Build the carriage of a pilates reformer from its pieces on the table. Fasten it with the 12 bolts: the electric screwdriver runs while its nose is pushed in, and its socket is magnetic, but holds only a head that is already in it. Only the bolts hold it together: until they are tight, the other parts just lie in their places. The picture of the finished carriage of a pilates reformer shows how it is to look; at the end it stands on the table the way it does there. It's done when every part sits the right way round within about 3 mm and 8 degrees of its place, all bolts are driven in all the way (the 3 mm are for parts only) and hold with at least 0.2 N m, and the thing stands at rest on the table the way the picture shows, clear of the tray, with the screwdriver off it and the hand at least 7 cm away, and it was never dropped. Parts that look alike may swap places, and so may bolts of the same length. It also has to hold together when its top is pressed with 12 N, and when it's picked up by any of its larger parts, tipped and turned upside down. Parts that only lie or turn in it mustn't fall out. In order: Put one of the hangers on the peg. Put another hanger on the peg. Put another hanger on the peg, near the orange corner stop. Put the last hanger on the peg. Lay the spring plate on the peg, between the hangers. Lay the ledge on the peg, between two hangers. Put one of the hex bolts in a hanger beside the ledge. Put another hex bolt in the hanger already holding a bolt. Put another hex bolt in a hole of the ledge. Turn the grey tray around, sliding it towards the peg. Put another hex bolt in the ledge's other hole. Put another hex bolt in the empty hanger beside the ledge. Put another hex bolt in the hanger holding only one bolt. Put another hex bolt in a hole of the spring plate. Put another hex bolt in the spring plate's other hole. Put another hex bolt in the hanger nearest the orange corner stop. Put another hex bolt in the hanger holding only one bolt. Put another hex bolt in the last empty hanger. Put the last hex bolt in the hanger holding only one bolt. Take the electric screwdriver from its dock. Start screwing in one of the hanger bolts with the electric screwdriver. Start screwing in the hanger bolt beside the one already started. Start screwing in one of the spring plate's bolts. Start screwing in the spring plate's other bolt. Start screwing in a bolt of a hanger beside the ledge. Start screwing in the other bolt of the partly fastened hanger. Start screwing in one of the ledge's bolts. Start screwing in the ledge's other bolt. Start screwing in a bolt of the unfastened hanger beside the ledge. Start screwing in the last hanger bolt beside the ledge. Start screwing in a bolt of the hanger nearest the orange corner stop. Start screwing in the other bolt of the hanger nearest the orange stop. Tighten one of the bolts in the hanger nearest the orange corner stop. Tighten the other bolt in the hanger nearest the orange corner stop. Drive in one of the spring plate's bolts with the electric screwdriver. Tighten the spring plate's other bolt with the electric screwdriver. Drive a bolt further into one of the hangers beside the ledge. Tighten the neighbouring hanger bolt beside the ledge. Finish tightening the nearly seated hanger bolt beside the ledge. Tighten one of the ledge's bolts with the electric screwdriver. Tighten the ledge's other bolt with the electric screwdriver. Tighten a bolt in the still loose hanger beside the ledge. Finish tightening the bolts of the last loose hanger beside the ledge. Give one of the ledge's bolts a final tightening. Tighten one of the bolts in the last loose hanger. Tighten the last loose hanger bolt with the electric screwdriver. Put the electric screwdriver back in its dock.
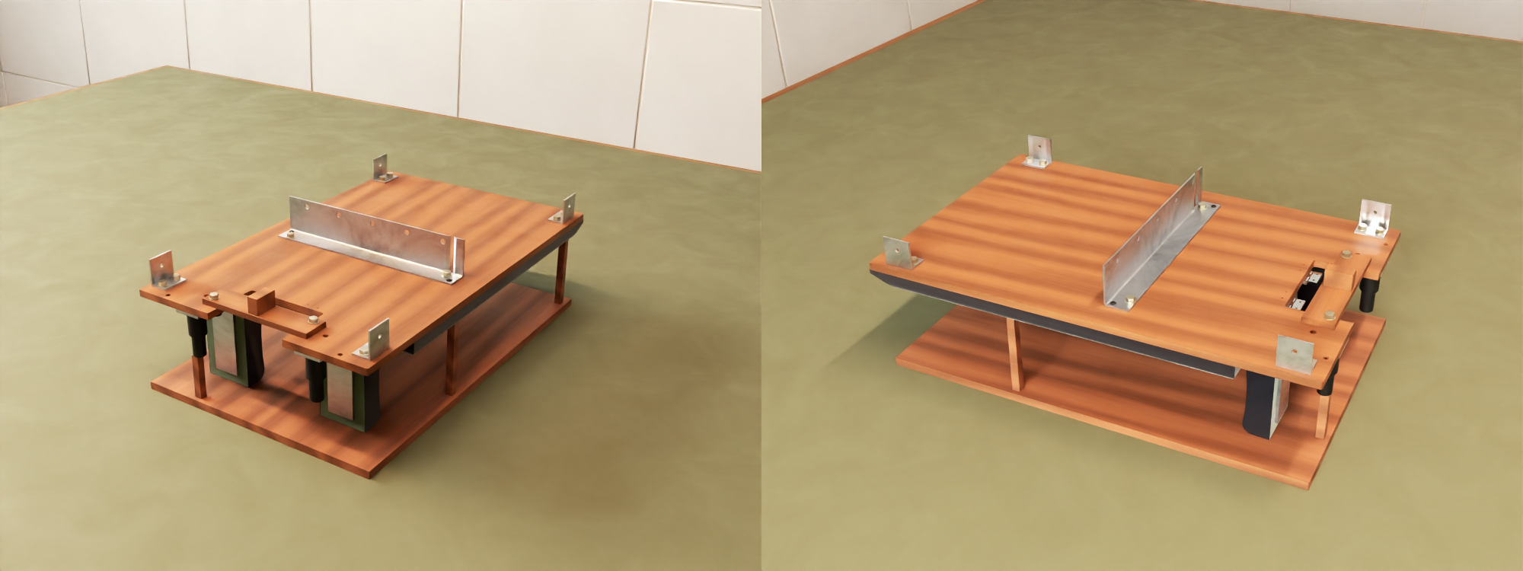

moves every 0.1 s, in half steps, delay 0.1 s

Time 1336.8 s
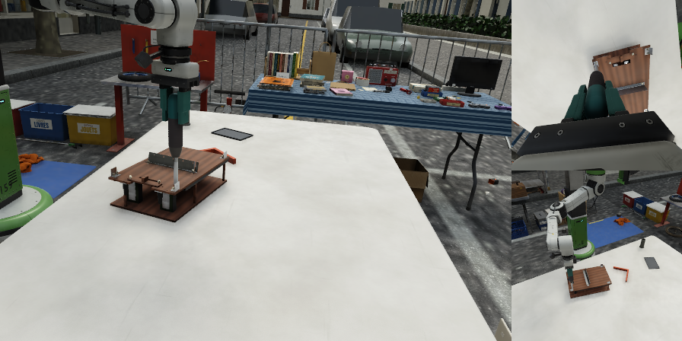C521 R458561485500600500409500542032e381495515

hold
hold
hold
hold
hold
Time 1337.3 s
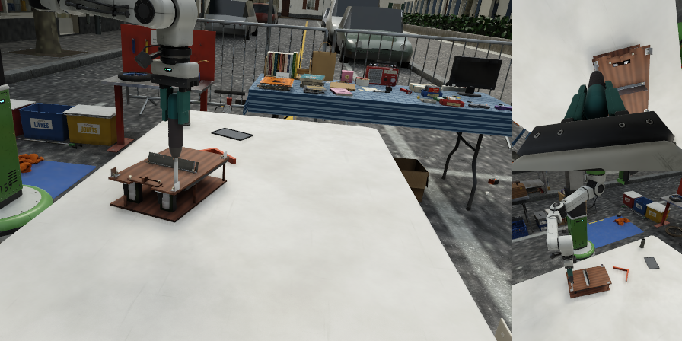C521 R458561485500600500409500542032e381495515

hold
hold
R500498500
R500496500
R500490500
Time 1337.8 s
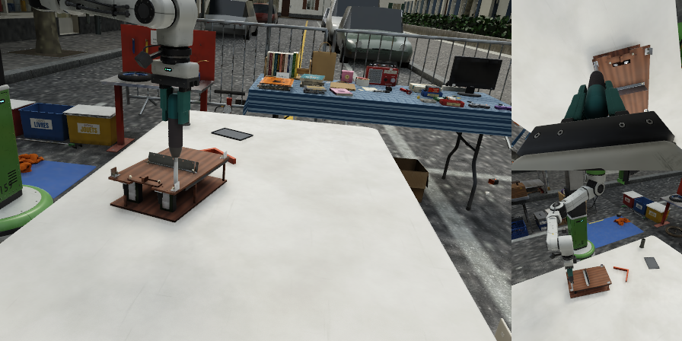C521 R458561485500600500409500542032e381495515

R498480500
R496472499
R496474501
R497478504
R495480503
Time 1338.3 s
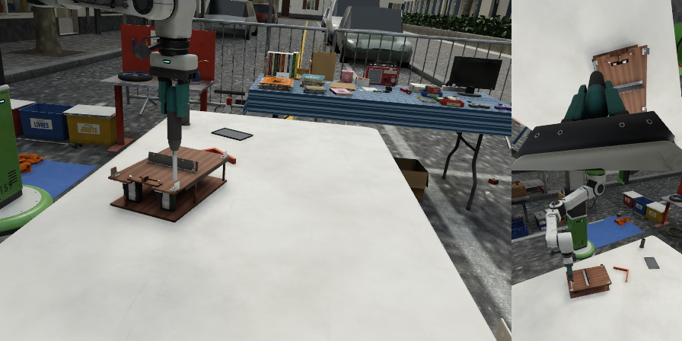C521 R458557486500600500409500543032e380493514

R491486505
R482494511
R471500517
R466504520
R466504520
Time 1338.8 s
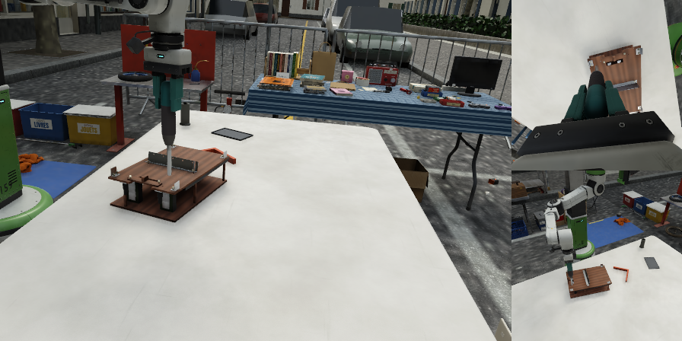C521 R454555488500600500409501542032e375492513

R475502518
R484500511
R493498507
hold
R498498500
